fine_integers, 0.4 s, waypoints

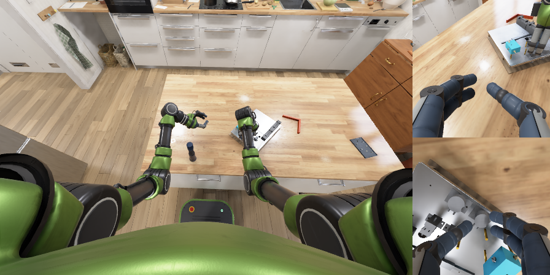R 577 -239 81, 1 5 -100, 2 100 5, 25, tips 0 -22 145, 12 20 147, -12 20 147. L 622 30 193, 53 -65 -53, -84 -48 -25, 15, tips 0 16 146, 12 -15 147, -12 -16 147. Base. Camera 101 3 876, 50 2 -87, 4 -100 0
57692,-23875,8091,365,31266,733,2462,0,-2154,14531,1152,2020,14686,-1151,2017,14662,62197,2990,19321,20968,-14220,13376,1484,0,1648,14562,1152,-1490,14694,-1152,-1602,14651,0,0,0

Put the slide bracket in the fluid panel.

57885,-19782,10180,3862,29564,5840,993,0,-1313,14533,1152,1250,14689,-1152,1361,14665,60769,10111,16701,25775,-8767,9985,0,0,733,14249,1151,-688,14482,-1152,-895,14440,-1,-12,1
